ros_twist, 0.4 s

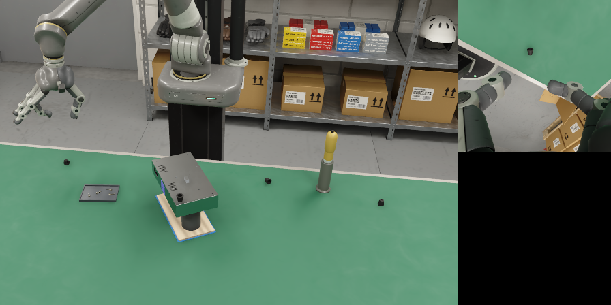R 371 -377 195, 4 -8 -100, 51 -86 9, 55, tips 0 -49 175, 30 124 157, 0 29 160, -30 121 160. Base. Camera 1731 296 1031, -82 -7 -56, -11 99 3

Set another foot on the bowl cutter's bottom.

twist: {linear: {x: 0.001, y: 0.005, z: -0.224}, angular: {x: 0.01, y: 0.00, z: 0.05}}
gripper: {position: 0.029}
thumb: {thumb_x: 0.000, thumb_y: 0.028, thumb_z: -0.028}
index: {index_x: 0.000, index_y: 0.000, index_z: 0.000}
middle: {middle_x: 0.000, middle_y: -0.010, middle_z: 0.001}
ring: {ring_x: 0.000, ring_y: 0.000, ring_z: 0.000}
cmd_vel: {linear: {x: 0.000, y: 0.000}, angular: {z: 0.000}}
